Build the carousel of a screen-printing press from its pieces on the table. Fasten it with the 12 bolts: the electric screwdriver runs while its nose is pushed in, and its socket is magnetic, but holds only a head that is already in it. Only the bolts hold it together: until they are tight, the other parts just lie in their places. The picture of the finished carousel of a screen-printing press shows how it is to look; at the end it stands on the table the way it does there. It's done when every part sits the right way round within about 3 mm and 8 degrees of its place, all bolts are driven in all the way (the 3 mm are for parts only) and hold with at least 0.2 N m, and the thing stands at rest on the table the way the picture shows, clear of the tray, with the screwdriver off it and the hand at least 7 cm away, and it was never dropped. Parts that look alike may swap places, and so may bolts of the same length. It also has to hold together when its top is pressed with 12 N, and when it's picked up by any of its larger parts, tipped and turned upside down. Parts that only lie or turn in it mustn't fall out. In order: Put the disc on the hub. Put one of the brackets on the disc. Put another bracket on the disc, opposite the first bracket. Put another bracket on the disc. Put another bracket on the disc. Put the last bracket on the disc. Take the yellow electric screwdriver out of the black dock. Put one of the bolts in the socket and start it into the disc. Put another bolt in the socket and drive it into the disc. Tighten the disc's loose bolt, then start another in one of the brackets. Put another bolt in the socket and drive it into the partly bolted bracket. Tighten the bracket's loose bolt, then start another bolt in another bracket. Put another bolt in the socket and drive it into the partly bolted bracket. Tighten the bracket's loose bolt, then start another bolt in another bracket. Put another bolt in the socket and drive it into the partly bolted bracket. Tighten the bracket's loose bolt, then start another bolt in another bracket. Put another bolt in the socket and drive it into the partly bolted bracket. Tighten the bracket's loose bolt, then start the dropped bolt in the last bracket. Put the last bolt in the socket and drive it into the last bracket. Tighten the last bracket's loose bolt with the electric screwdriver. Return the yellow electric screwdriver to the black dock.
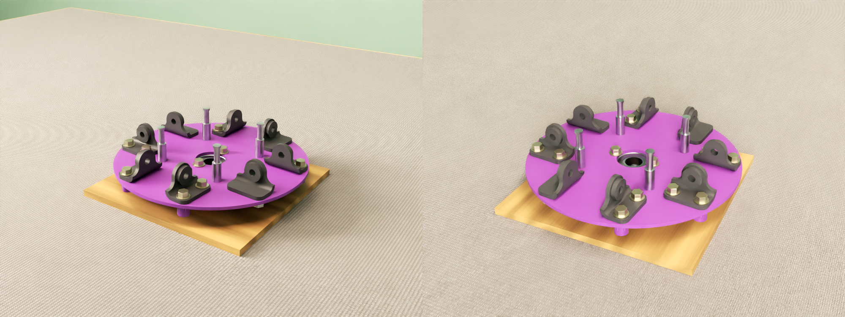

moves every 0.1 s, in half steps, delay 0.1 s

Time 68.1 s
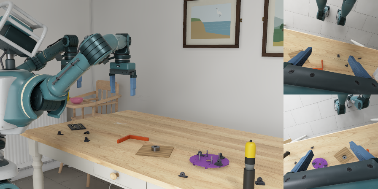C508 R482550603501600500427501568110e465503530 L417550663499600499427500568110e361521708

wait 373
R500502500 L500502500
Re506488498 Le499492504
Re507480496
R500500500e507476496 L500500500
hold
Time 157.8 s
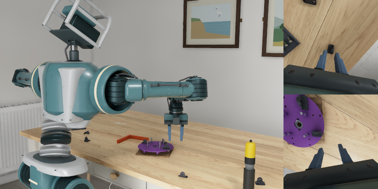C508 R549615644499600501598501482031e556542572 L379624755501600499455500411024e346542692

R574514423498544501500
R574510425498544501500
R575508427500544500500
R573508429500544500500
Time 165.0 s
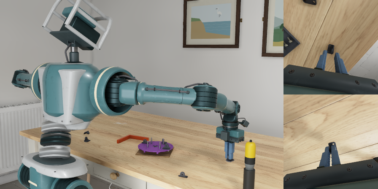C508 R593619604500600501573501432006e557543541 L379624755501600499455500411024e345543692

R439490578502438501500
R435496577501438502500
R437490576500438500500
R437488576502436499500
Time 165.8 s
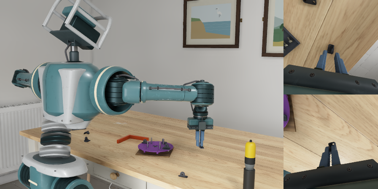C508 R565615639499600501597501524006e558544563 L379624755501600500455500411024e345543692

R438492580502436499500
R443492577502438499500
R443494577502438499500
R443490577502438499500
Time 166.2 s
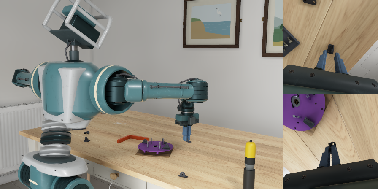C508 R552613656499600501575500566006e554544579 L379624755501600499455500411024e346542692

R441488577502436499500
R440490575502438499500
R444498566501446498500
R451506556501454498500
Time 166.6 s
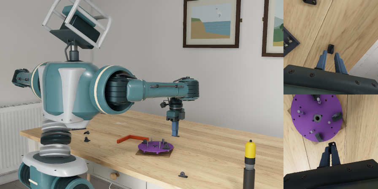C508 R541612670499600501545499589006e548544594 L379624755501600499455500411024e346542692

R472516533500472500500
R490524515
R499520502
R500510500502500499500
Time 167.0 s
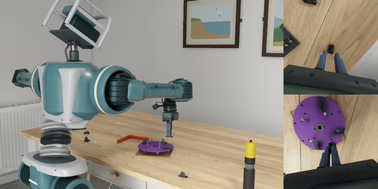C508 R537616674499600501533499594006e544547599 L379624755501600499455500411024e346542692

hold
hold
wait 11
R500504500498500501500
R499514498496500499500
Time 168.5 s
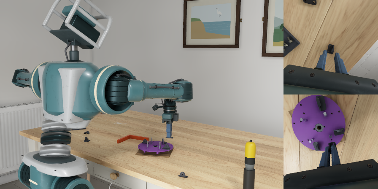C508 R537616674499600501533499594006e544547599 L379624755501600499455500411024e346542692

R498524499
R498530499498500499500
R501530498
R501526498
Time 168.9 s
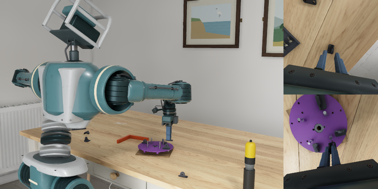C508 R537622674499600499533501594006e543550601 L379624755501600499455500411024e346542692

R499520498
R499512498
R500506500
R500506500
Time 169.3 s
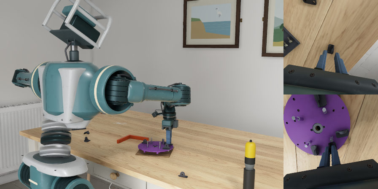C508 R537625673500600499533501594006e543551600 L379624755501600499455500411024e346542692

hold
R499502498
hold
hold
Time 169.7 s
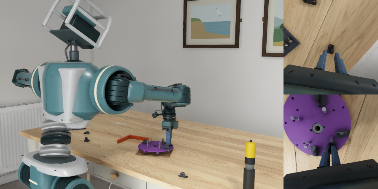C508 R537626673500600499533501594006e543552600 L379624755501600499455500411024e346542692

hold
hold
hold
hold
hold
hold
hold
hold
hold
R501500502
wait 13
R498500501
R498502501
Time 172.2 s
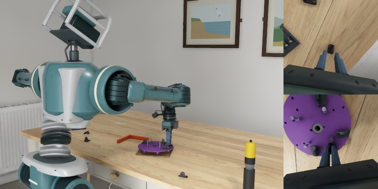C508 R537626673500600499533501594006e543552601 L379624755501600499455500411024e346542692

hold
hold
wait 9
R499500498500500500515
R499500498500500500509
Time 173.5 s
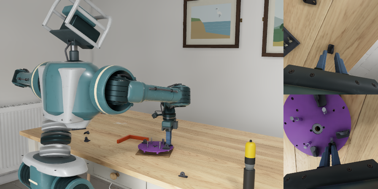C508 R537626673499600499533501594014e543552601 L379624755501600499455500411024e346542692

R500500500
hold
hold
hold
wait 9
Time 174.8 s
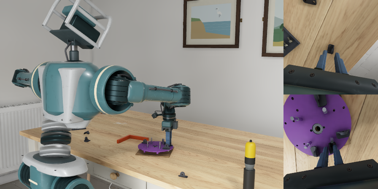C508 R537626673500600499533501594015e543552601 L379624755501600499455500411024e346542692

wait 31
L497510497
L494524493
L493532491
L496532495
L499530498
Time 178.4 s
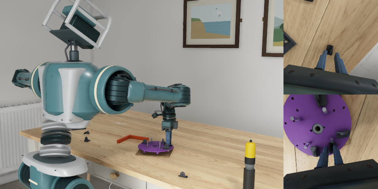C508 R537626673500600499533501594015e543552601 L378629754501600499455500411024e346543692

L500526500
L502514499
L500506500
hold
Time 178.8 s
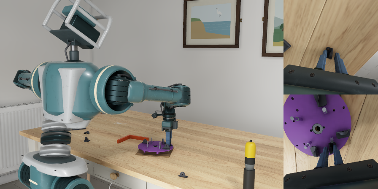C508 R537626673500600499533501594015e543552601 L378633754501600499455500411024e347544693

L500500500500500500476
hold
hold
hold
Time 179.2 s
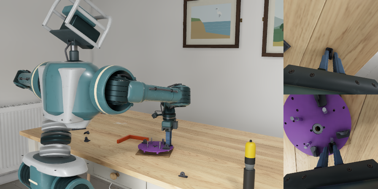C508 R537626673500600499533501594015e542552601 L378633754501600499455500411007e347544693

hold
hold
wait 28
R500494500 L500492500
R500482500 L501476502
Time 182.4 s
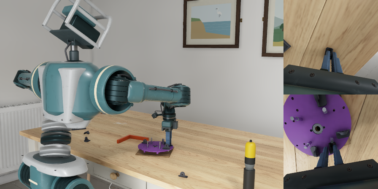C508 R537626673500600499533501594015e543552601 L378633754501600499455500411007e347544693

R500472500 L502460499
R500466500 L503452497500502500500
R502462493 L517454487498514501500
R505456482 L542466473498530501500
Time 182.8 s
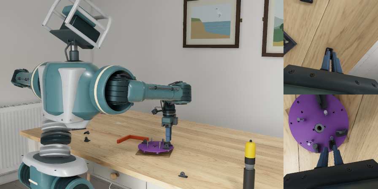C508 R537619673500600499533501594015e544548599 L379624753501600499451500413007e344542691

R509464460 L565480458500544500500
R513484430 L579492448500554500500
R517502408e543486417 L586496444500558500500
R521508398 L590490443500560500500
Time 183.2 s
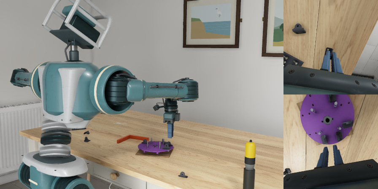C508 R540615657500600500533500594015e552544586 L398621741500600499419500441007e345542691

R521506400 L588488444500560500500
R522504404 L587490440500560500500
R521502419 L587494440500560500500
R515502442 L589494441500560500500
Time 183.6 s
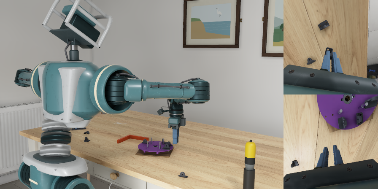C508 R544616638500600500533500594015e557543567 L416619728499600500402499482007e350543695

R508500469 L588496446498558501500
L585498449498558501500
R501500498 L585496449500558500500e557506533
L585490442500560500500
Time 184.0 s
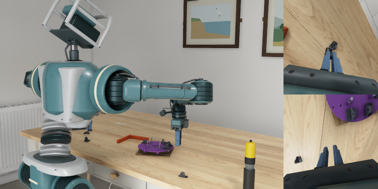C508 R545616635500600499533501594015e558543563 L435618716499600500403499525007e361545702

L587488442500560500500
L588492444500560500500
L587494446500560500500e585502528
Re501496502 L587496446500560500500
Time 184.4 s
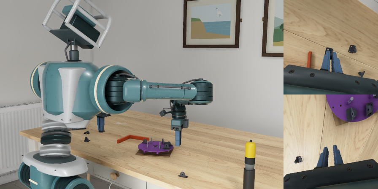C508 R545616636500600499533501594015e558543563 L450616705498600500420499560007e377546708

L588492446500560500500
L590488445500560500500
L587488446500558500500
L582492445500558500500
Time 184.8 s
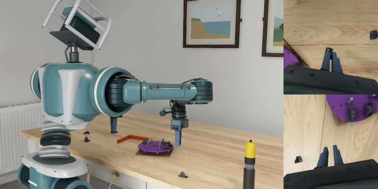C508 R545616635500600499533501594015e558542563 L471614692498600501458498591007e397547711

L582492445500560500500e595496491
L586490444500560500500
L584490445500558500500
L586492444498560501500
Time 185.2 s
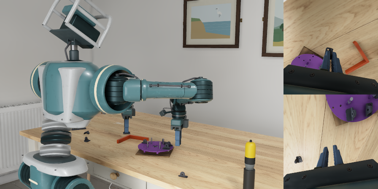C508 R545616635499600499533501594015e558541564 L488612680498600502502498600007e418547708

L579494448500556500500
L568502455499548498500
L548512470499532498500e550502477
L523524487500514500500
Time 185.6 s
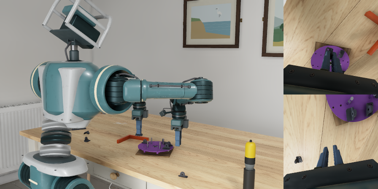C508 R545616635500600499533501594015e558542563 L500613672498600502530499595007e433548702

L508522498500504500500
L500512500
L498504501
hold
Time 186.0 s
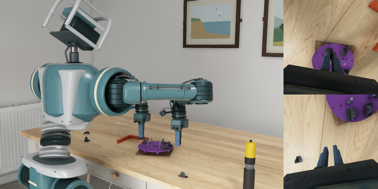C508 R545616635499600499533501594015e558542563 L501616672498600502532499595007e434549701

hold
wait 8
L502506501
L503516503
L505526503
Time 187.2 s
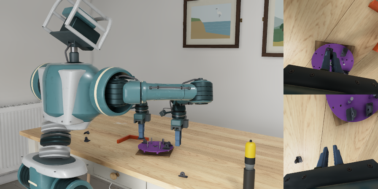C508 R545616635499600499533501594015e558542563 L502618672498600502532499595007e434550701

L504530501
L502528499
L500524500
L502518499
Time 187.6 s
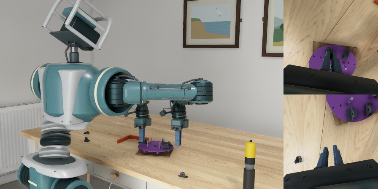C508 R545616635499600499533501594015e558542563 L502623672498600502532499595007e435553700

L502512499
L502508499
L500508500
L500506500
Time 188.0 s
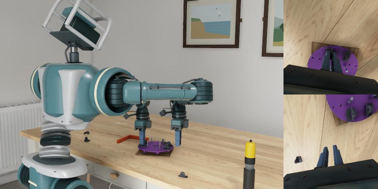C508 R545616635499600499533501594015e558542563 L502626672499600502532499595007e435554700

hold
hold
L500500500
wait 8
L499500502
hold
hold
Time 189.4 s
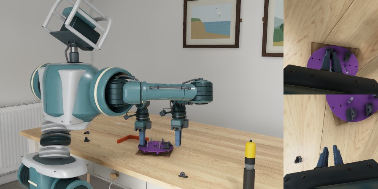C508 R545616635499600499533501594015e558542563 L502626673499600502532499595007e435554700

hold
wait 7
L500500500500500500514
L500500500500500500509
hold
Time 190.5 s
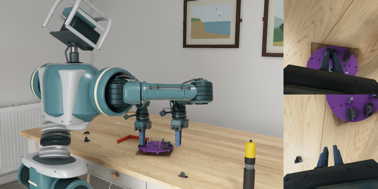C508 R545616635499600499533501594015e558542563 L502626673499600502532499595016e435554700

hold
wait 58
L500492500
L500482500
L499472498
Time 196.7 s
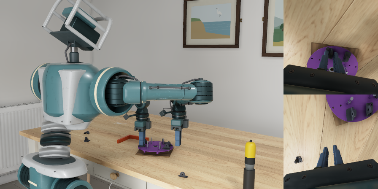C508 R545616635499600499533501594015e558542563 L502625673499600502532499595016e435554700

L499466498500500500509
L494460502500498500500
L486456508500494500500
L463470523500480500500e460476522
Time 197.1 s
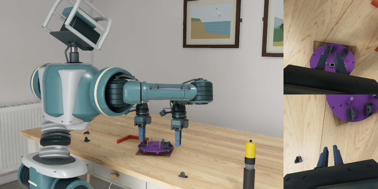C508 R545616635499600499533501594015e558542563 L501617673499600502531499595025e433550702

L434492540500466500500
L417508551500458500500
L412514550500456500500
L414510549500456500500
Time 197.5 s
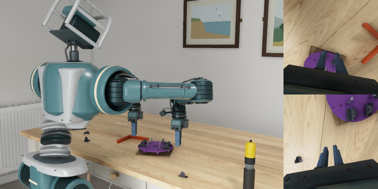C508 R545616636499600499533501594015e558542563 L487616681499600502506499600025e416549708

L412508550498456501500
L413508554498456501500e406494512
L411510561500456500500
L411510559501456502500
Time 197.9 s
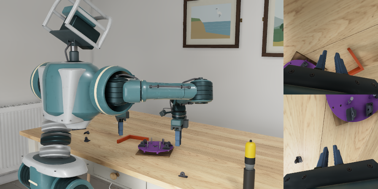C508 R545616635500600499533501594015e558543563 L469618692499600501474499597025e395548711

L410508557500454500500
L410512555500456500500
L408512557500456500500e411490480
Re499494502 L412514554499456502500
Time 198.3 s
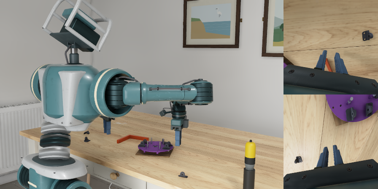C508 R545616636499600499533501594015e558543563 L450620705499600500444499583025e375547708

L411514553498456501500
L412514550500458500500
L411514546501460502500
L433508536500468500500
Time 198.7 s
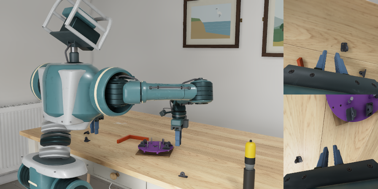C508 R545616635499600499533501594015e558542563 L432623716499600499421500561025e359545702

L457506523500478500500
L479502512
L495500504501496502500
hold
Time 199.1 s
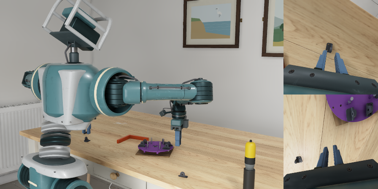C508 R545616635499600499533501594015e558542563 L424624720499600499413499549025e355545699

L502500499500500500500
hold
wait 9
L500504500
L499516498
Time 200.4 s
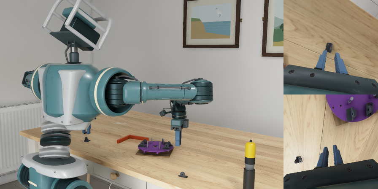C508 R545616635499600499533501594015e558542563 L424624720499600499413499549025e356545699

L499528496
L501532496
L501532498
L502528501
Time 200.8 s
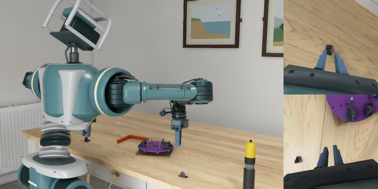C508 R545616635499600499533501594015e558542563 L424630719499600499413499549025e357547700

L501522502
L500512500
hold
hold
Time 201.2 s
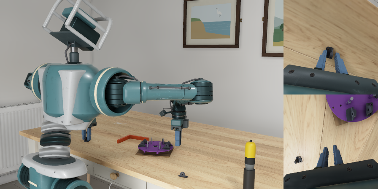C508 R545616635499600499533501594015e558542563 L424634720499600499413499549025e358548701

L500500500500500500476
hold
hold
hold
